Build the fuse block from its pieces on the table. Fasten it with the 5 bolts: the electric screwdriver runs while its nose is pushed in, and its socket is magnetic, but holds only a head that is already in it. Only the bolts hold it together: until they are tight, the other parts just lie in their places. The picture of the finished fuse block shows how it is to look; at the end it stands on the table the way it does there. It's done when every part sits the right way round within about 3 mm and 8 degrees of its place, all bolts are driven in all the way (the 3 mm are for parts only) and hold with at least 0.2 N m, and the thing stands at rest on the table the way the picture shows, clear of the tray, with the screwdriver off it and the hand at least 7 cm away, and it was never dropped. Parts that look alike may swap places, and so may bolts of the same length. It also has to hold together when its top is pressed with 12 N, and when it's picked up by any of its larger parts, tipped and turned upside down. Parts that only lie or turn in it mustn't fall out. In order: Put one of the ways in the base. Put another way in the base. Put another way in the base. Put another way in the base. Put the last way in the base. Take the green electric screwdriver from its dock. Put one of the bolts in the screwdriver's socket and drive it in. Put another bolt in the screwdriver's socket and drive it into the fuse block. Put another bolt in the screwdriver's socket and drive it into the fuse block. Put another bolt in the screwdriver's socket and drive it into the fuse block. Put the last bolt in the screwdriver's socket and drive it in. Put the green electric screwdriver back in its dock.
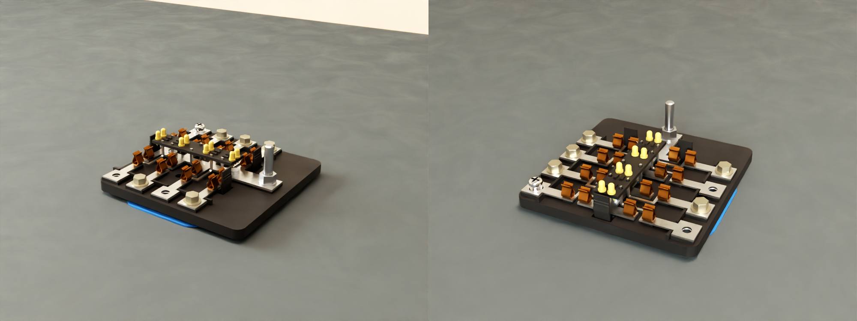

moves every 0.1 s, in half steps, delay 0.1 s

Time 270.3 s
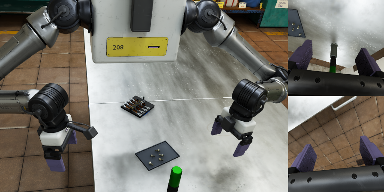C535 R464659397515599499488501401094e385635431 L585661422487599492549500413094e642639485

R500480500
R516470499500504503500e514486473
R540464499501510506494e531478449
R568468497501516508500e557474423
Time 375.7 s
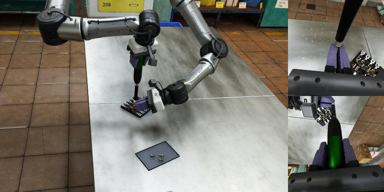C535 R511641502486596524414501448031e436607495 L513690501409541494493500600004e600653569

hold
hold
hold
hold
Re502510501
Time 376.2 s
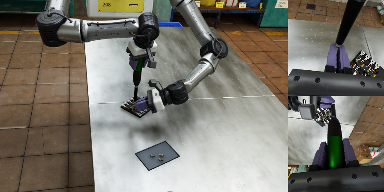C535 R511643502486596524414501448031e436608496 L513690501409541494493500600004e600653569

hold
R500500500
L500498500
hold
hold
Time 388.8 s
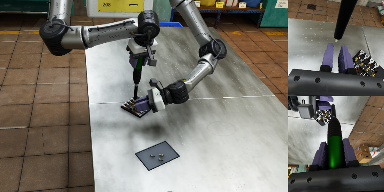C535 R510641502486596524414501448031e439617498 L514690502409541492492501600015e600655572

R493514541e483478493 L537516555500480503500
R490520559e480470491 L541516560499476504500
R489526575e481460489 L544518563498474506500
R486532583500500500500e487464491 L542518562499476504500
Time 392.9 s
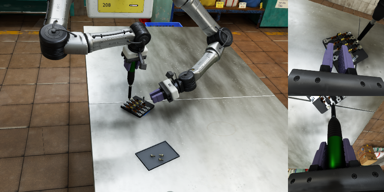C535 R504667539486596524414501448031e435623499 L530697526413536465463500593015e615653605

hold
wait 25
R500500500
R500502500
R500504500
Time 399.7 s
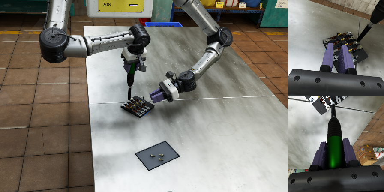C535 R504669539486596524414501448031e434627501 L530697526413536465463500593015e614653605

hold
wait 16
R500500500
R500504500
R500508500
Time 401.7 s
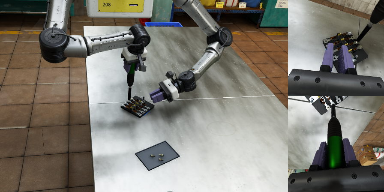C535 R504669539486596524414501448031e434627501 L530697526413536465463500593015e614653605

R500510500
R500510500
R500512500
hold
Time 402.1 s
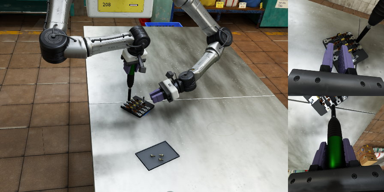C535 R504671539486596524414500448031e434628501 L530697526413536465463500593015e614653605

hold
hold
R499508502
hold
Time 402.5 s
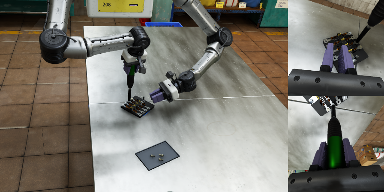C535 R504671539486596524414501448031e434628501 L530697526413536465463500593015e614653605

R499508502
hold
R499508502
hold
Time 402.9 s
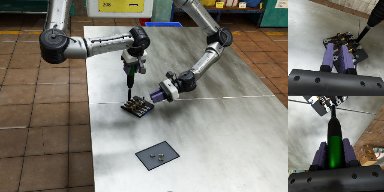C535 R504671539486596524414501448031e434628501 L530697526413536465463500593015e614653605

R499508502
hold
hold
hold
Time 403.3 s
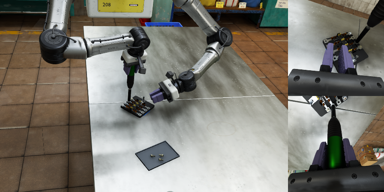C535 R504671539486596524414501448031e434629502 L530697526413536465463500593015e614653605

Re496530512
R500508500 L497500500500500500485
L490502503
L479502502
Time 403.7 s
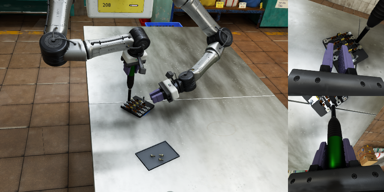C535 R504672539486596524414500448031e433632503 L530697526413536465463500593015e614653605

R499508502 L467506501
R499508502498500499500 L456508503502500501500
R499508502 L449508506
L448508505
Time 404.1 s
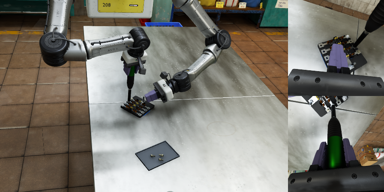C535 R504672539486596523414500448031e433632503 L523698527413536466463500593000e612655603

R500508500 L453510504
L463510504
R500510500 L476510503
L488510504
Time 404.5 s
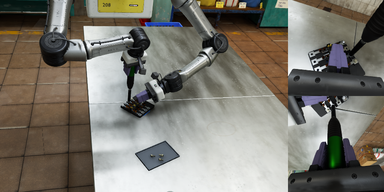C535 R504672539486596524415500448031e434632503 L514700527413536466463499593000e608659599

L494514501
L499516502
R499508502 L502516501
L502512501
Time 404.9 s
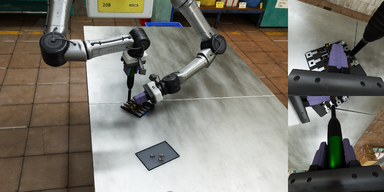C535 R504672539486596524414500448031e433632503 L513703528413536466463499593000e607661599

hold
hold
R499510502
hold
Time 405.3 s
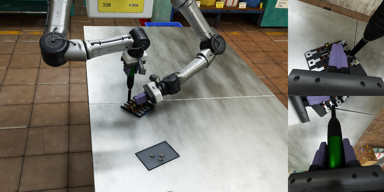C535 R504672539486596524414500448031e433632503 L513703528413535466463499593000e606661600

Le488510514
R499508502
hold
hold
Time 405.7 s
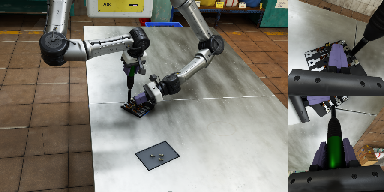C535 R504672539486596523414500448031e433632503 L513703528413535466463499593000e605662601

hold
hold
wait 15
R500504500
R500496500
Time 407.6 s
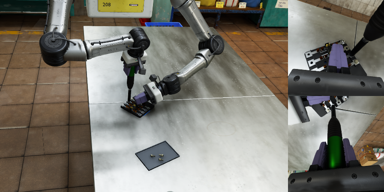C535 R504672539486596523414500448031e433632503 L513703528413535466463499593000e605662601

R500488500
R499486502
R500484500
R500484500
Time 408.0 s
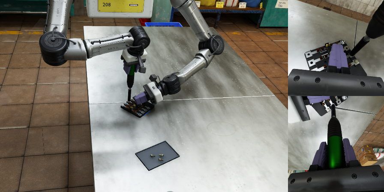C535 R504670539487596523414500448031e433631503 L513703528413535466463499593000e605662601

hold
R500496500
hold
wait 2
Re499512504
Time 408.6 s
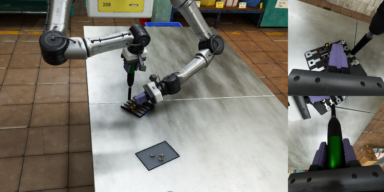C535 R504669539487596523414501448031e434630502 L513703528413535466463499593000e605662601

hold
hold
hold
hold
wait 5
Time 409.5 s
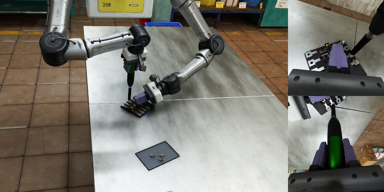C535 R504669539487596523414501448031e434632503 L513703528413535466463499593000e605662601

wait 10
R500490500502500501500 L500500500
R500478500 L502490501
R501468498 L514478505
R500464500 L532470510
R500466500 L545474517
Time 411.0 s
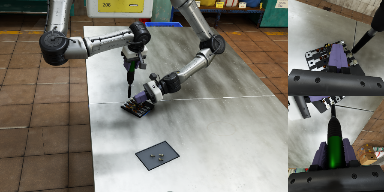C535 R504665539486596524414500448031e434630502 L514701528413536466463499593000e607660601

R500472500 L548482519
R500486500 L532492513
hold
hold
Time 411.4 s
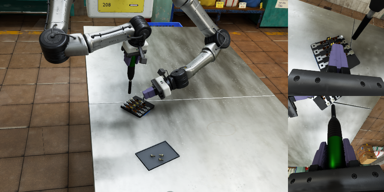C535 R504660539486596524414501448031e435628501 L522697531413536466463499593000e613655606

L498500499
Le495504507
hold
R500498500
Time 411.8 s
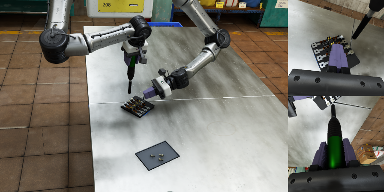C535 R504660539486596524414501448031e435628501 L522697531413536466463499593000e612656607

hold
hold
hold
hold
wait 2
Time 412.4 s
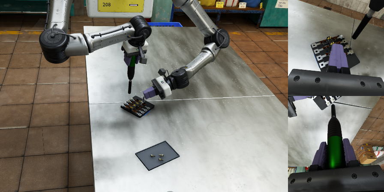C535 R504660539486596524414500448031e435628501 L522697531413536466463499593000e612656607

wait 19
L500500500500500500514
R503490500 L502500494501496498510
R503480500e506480492 L504502483502492494500
R506468502e510460485 L507502469505486489500
R507460500e514442480 L510502458508478486500
R509454501e514432480 L511500454509474484500
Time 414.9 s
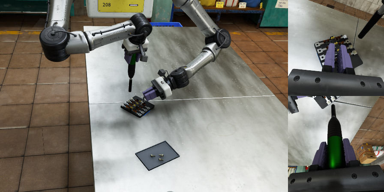C535 R505657540486596524414501448031e436624500 L523697528417540462458499591010e613654604

R509456501 L509500452511470481500e467534509
R508456503e513460492 L510502451515464479500e433570533
R508460503 L513506450519458477500
R506462502 L516504443523452474500
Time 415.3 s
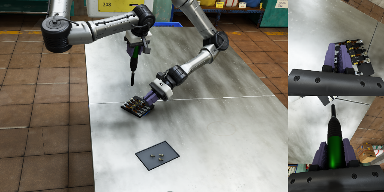C535 R507648540486596524414501448031e439613497 L525697518432553450441499580010e608660604

R508466499e509468494 L521502432532442471500
R506474499 L521502425540432472500e402554438
R501486498 L518502425546428473500
L518502425549428478500
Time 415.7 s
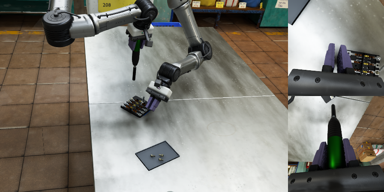C535 R508641540486596524414500448031e441607496 L528698505465575444414498552010e590673599

L517502427552430485500e434490371
R500498500 L517502427553430491500e469454353
L520502423553430498500e485430350
L521502422553430505500e483420361
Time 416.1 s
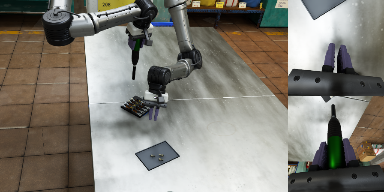C535 R508641540486596524414500448031e441607496 L532699490498594465400499504010e577671574

L517502419551432511500e479414370
Re498494499 L519502418544438514500e462418388
L521500422536446515500
L516500435526458516500
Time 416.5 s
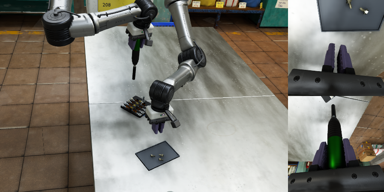C535 R508641540486596524414500448031e441607496 L536700473500600500410500457010e572655547

L508502457516474511500
L504504473508486506500
hold
hold
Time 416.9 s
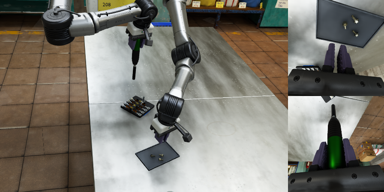C535 R508641540486596524414500448031e441606496 L538700463491599513421501438010e562645536

hold
hold
hold
B506500500
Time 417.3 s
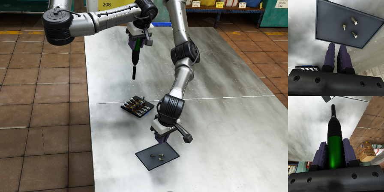C535 R508641540486596524414501448031e441606496 L538700463491599513422500438010e562645536

B516500500
B524500500
B521500500
hold
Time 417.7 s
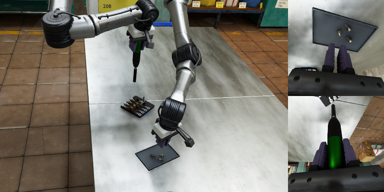C535 R509641534486596524414500448031e442606491 L540700456491599512421500438010e563645531

hold
L498506513502500501500
hold
L503496492
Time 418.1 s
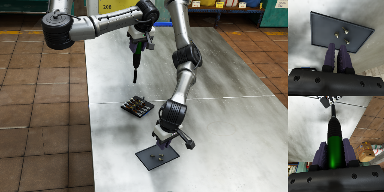C535 R509641533486596524414501448031e442606488 L540700456490599513422500438010e563645529

hold
hold
hold
hold
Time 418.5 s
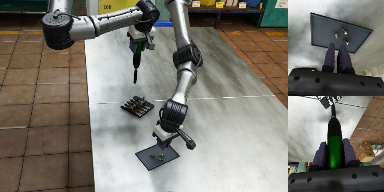C535 R509641533486596524414501448031e442606488 L540700455490599513422500438010e563645529

hold
hold
hold
hold
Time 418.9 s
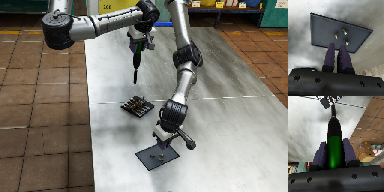C535 R509641533486596524414501448031e442606488 L540700455490599513422500438010e563645529

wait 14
L499502502
L490520510500498500500
L482542519
L482552519500498500500
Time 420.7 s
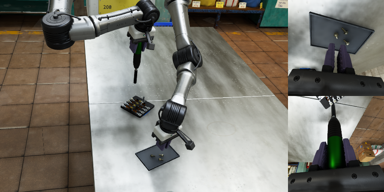C535 R509641533486596524414501448031e442606488 L539702456490599513422500437010e563646529

L489548512500498500500
L498536503
L500528500500500500490
L500516500500500500500
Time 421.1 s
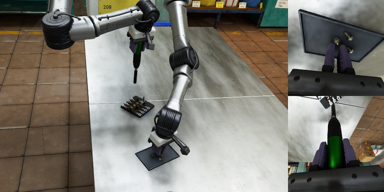C535 R509641533486596524414501448031e442606488 L537712459490599513423500437010e560649531

hold
hold
hold
hold
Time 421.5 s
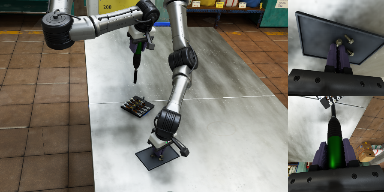C535 R509641533486596524414501448031e442606488 L537713459490599513423500437004e560649531

hold
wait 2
Le515486493
hold
hold
